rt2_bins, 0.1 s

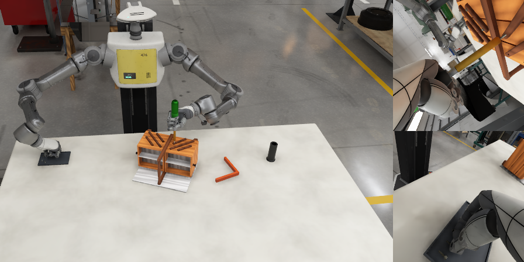R 493 -457 5, -19 -12 -98, -20 98 -8, 0, tips 19 45 122, 20 57 123, 7 47 74, -11 45 65. L 697 134 284, 89 -44 -10, 45 89 9, 0, tips 23 -65 115, 22 -42 71, 6 -40 72, -11 -39 64. Base. Camera 2077 -5 1333, -78 15 -60, 15 99 5

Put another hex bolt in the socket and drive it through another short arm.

0 128 128 128 128 128 128 255 128 128 128 128 128 128 128 128 128 128 128 128 128 128 127 128 128 128 255 128 128 128 128 128 128 128 128 128 128 128 128 128 128 128
